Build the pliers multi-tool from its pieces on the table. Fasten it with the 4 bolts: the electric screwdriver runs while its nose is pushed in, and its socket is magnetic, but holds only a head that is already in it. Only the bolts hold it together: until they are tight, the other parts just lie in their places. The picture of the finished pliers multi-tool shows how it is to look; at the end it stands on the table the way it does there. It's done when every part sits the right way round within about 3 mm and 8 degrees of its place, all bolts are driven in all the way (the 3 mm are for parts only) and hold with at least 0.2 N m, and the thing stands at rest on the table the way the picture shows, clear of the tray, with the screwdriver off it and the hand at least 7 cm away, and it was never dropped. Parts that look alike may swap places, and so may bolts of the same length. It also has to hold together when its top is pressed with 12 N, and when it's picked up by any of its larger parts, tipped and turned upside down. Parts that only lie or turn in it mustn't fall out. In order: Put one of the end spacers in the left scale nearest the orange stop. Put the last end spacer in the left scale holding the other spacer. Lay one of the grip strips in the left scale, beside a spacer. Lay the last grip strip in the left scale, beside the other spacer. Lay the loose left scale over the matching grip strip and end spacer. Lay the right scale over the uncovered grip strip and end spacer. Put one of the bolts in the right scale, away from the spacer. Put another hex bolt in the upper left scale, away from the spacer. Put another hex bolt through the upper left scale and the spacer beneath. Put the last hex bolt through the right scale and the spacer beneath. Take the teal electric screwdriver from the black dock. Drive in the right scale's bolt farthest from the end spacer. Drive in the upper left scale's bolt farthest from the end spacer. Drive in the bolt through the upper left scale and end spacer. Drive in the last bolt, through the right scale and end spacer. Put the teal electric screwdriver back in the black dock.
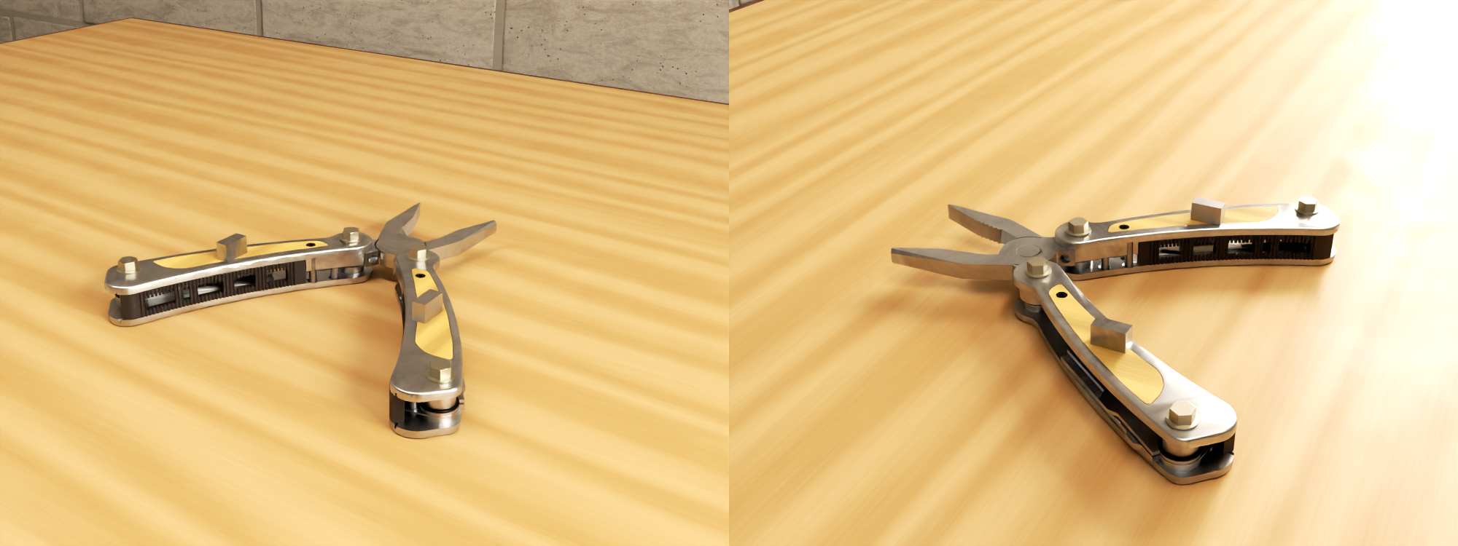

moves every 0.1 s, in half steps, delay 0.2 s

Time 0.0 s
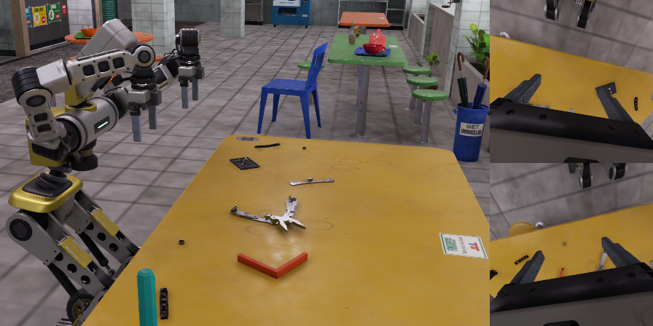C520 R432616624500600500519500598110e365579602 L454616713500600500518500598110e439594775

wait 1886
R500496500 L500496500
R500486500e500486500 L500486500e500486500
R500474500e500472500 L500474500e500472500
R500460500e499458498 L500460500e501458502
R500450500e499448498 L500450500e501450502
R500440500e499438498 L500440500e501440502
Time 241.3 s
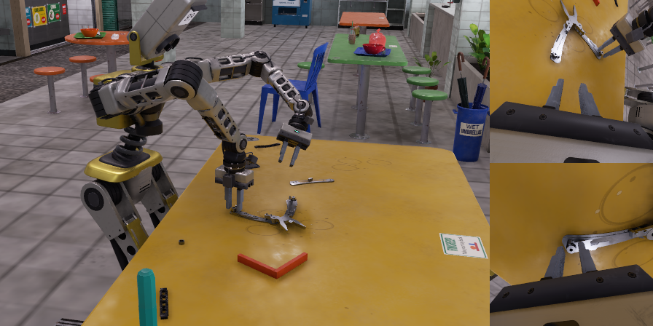C520 R493685653500600501588500453027e460576617 L535664701470568433406466506030e513594789

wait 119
R500496500e496504493
R500490500
R495478496500502500500e486500478
R494466490500504500500e476496466
R484464475500510500500e462498451
R470466460500518500504e447504439
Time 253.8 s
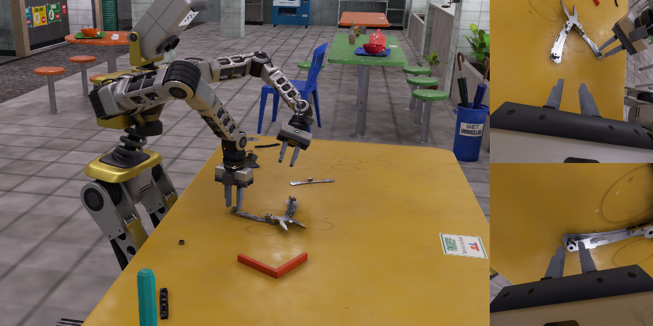C520 R492681652500600501588500452027e457576612 L535664701470568433406466506030e513594789

R458474441500524500500e430516423
R448486429500530500500e416532416
R442498419499534503497e403546417
R440502415499534503500e393554423
R442504416500534500500e386558435
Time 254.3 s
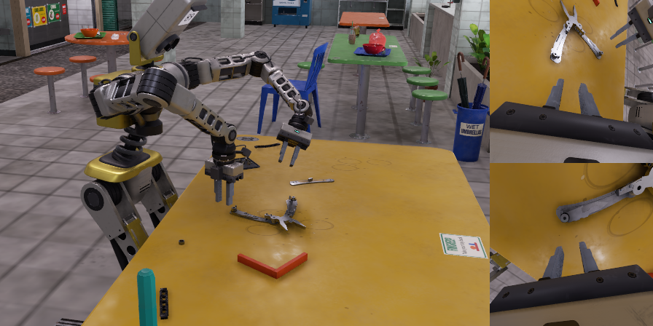C520 R480675636500600501574501432028e437581592 L535664701470568433406466506030e513595789

R442504416500536500500e386550451
R441506417498536501500e387544467
R442504419498534501500
R447506427500532500505
R456508438500528500500
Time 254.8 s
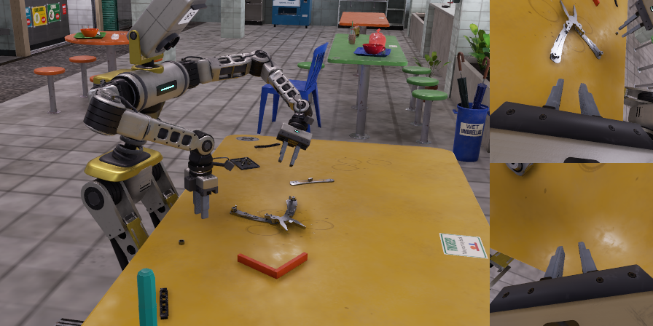C520 R466676615500600501551501414028e407594580 L535664701470568433406466506030e513595789

R467516455498520501497
R479520471499512503500
R490520485e488516500
R497516495500502500500
R499510498
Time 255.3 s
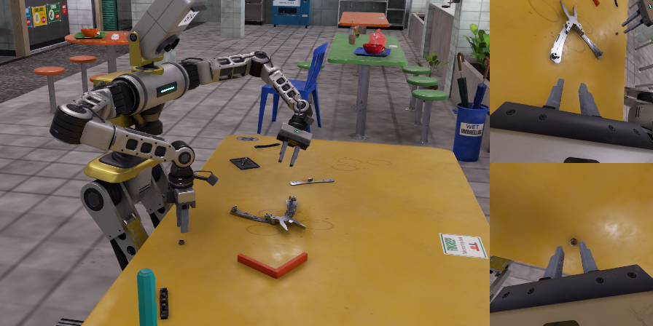C520 R457679602499600501534501406030e394598579 L535664701470568433406466506030e513595789

hold
R500502500
hold
hold
hold
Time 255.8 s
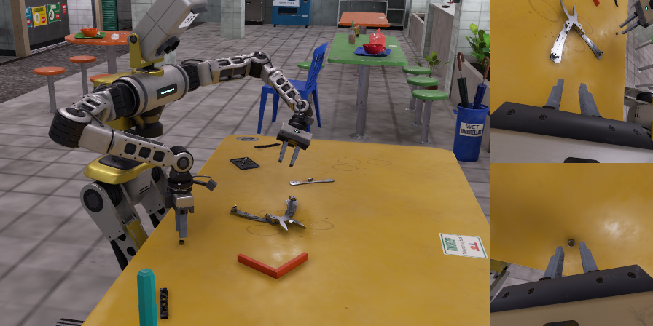C520 R457681602500600501533501406030e394599579 L535664701470568433406466506030e512595790

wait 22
R500502500
R500508500
R500518500e502512499
R500526500
R497528499
R500520500
R500514500
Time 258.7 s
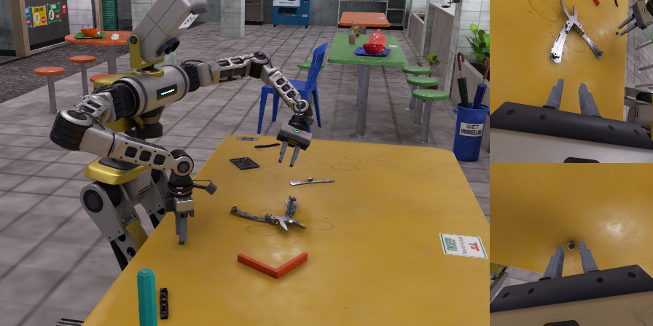C520 R457685602499600501533501406030e396601579 L535664701470568433406466506030e512596790

hold
hold
hold
hold
hold
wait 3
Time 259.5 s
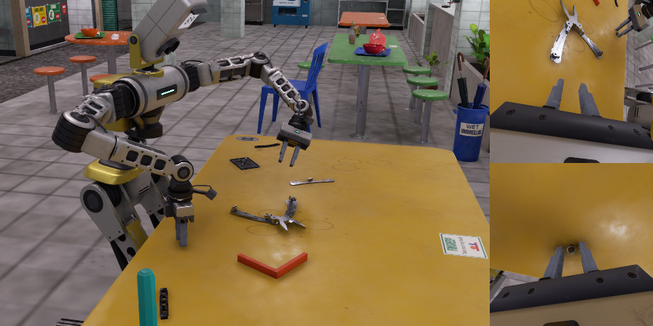C520 R457687602500600501533501406030e396601579 L535664701470568433406466506030e512596790

hold
hold
hold
hold
R500500500500500500470
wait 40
R500496500
R500490500
R503476505502502499500
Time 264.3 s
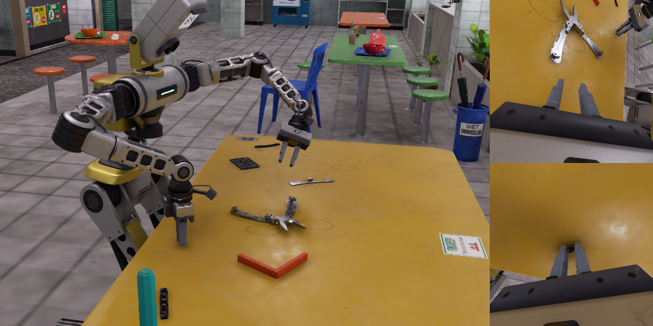C520 R457687602500600501533501406015e396601579 L535664701470568433406466506030e512596790

R509462514509502499500
R519456530518506498500
R533456548531508497500
R544460567543512497500 L497498499500498504500
R554466582553514495500 L492496495499496510500
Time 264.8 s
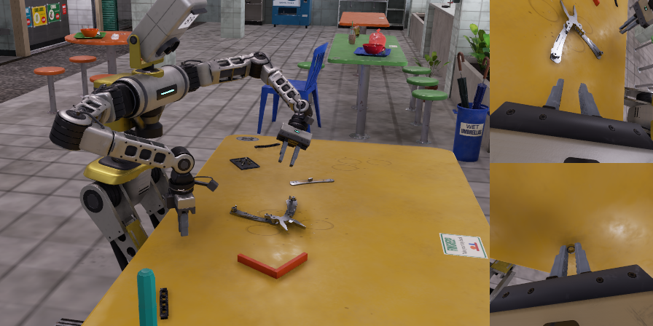C520 R460679607501599510530509405015e396600579 L535664701470568433406466506030e512596790

R562472591560516493500 L484492489497492518500
R565476592560518493500 L475488483495488529503
R563476593560518493500 L467484478493482542500
R562472591561518492500 L462482474492478552494
R564470590561518492500e538536504 L459480472492478555500e502516499
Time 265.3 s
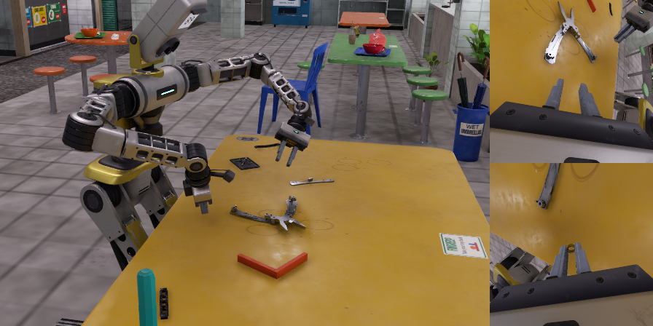C520 R475671629509583556519553418015e405603579 L531662698464561429413450501033e512598790

R564470587561518492500 L458478470493478556500
R566470586560518493500 L460478471491476557500
R565470584560518493500 L461478472491476557500
R565470584560518493500 L464478473492478552500
R564470583561518492500 L467480471494480546500
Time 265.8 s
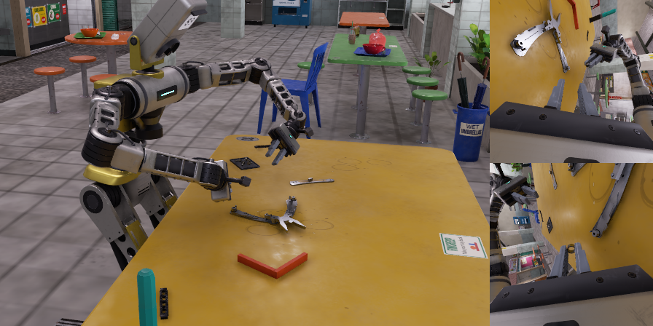C520 R492662653524541588512589456015e416617582 L520656690456534417451413491027e512603791

R558472574558518494500 L471486473495484536503
R549476563549516495500 L478492476495490527500
R536480546536512497500 L486496481497494514496
R523488528524508497500e510536531 L490500485
R511494514513504499500 L495500492
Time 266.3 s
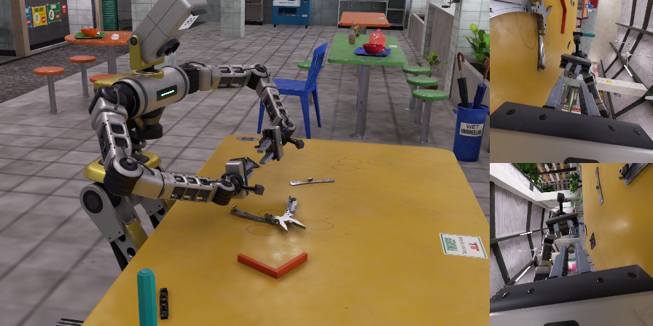C520 R508654673539491591514599504015e424638593 L513652683460514409485402491026e512608791

R504500507504502500500 L498502497
hold
hold
hold
hold
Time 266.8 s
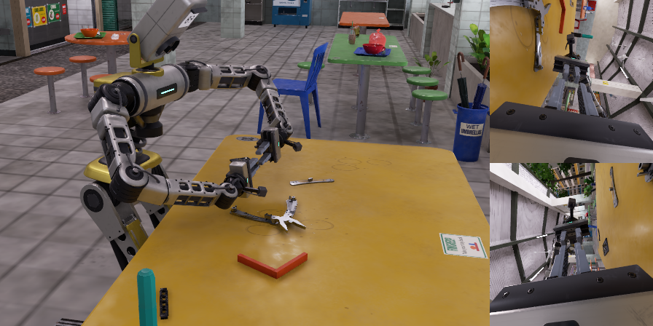C520 R509654675541486590515599509015e425641595 L512653682461514409485402491026e512608790

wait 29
L500500496
L497500492
L494502487500502500500
L490504480
L490504476500502500500
L490504476
